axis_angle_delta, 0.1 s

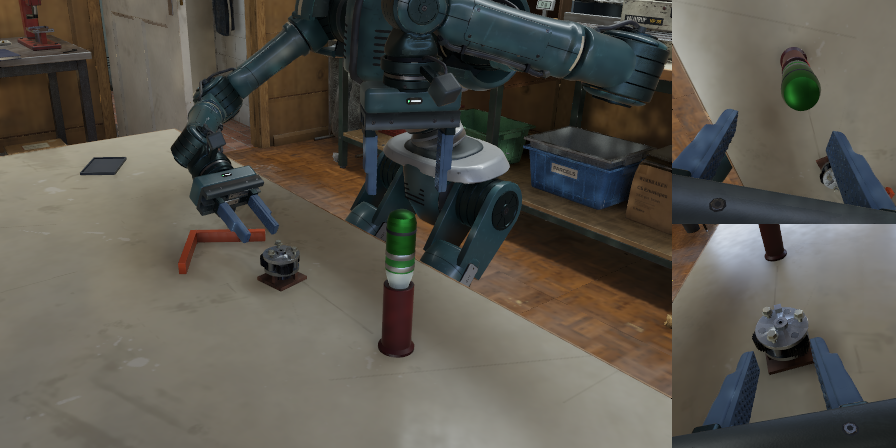R 455 142 67, -9 89 -45, 99 11 3, 45. L 402 430 221, -1 -1 -100, 87 -49 -1, 76. Base. Camera 926 1011 499, -54 -75 -40, -81 58 0

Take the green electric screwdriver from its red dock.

right position: 0.4 0.2 -1.7; rotation: -0.51 0.16 0.85 5.9; gripper: 8.2
left position: 1.7 1.5 0.3; rotation: 0.64 -0.44 -0.63 0.8
